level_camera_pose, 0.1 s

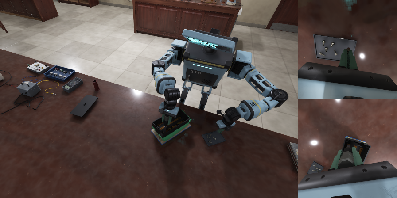R 121 791 570, -8 98 -18, -90 1 44, 29. L 535 959 606, -4 100 2, 98 3 21, 4. Base. Camera 1009, 1 72 70, 100 -1 0
R530698392492598482410501544029 L634740401496600502598503521004 B500500500

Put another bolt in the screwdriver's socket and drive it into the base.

R531691392491598481410501544019 L630735401482598508594514532000
